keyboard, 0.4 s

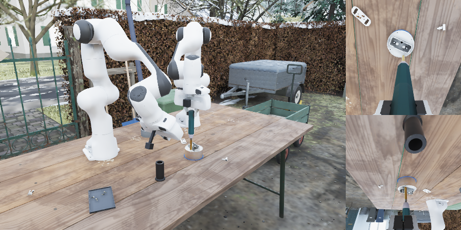R -30 423 1016, 35 81 46, -80 1 60, 2. L 93 369 1199, 0 100 -1, 78 0 -63, 28. Camera 1387, 0 30 95, 100 0 0

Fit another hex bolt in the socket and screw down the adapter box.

R> d50 f26 w71 i11 e12 l10 x2 L> x27
